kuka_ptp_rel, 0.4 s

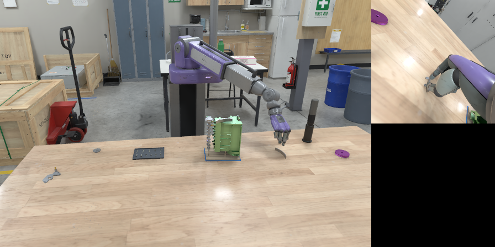R joints -33 75 166 -22 -43 37, 680 377 49, 0 0 -100, 99 15 0, 0, tips 15 36 123, 16 61 122, 6 37 89, -9 31 79, -18 32 70. Torso joints 679. Base. Camera 1733 -184 659, -91 8 -42, 10 100 -1

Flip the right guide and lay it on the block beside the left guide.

GRIP(93.1)
SET_thumb({thumb_x 0.7, thumb_y -36.9, thumb_z -1.8})
SET_index({index_x 6.5, index_y 32.6, index_z -3.7})
SET_middle({middle_x 0.6, middle_y 61.4, middle_z 26.5})
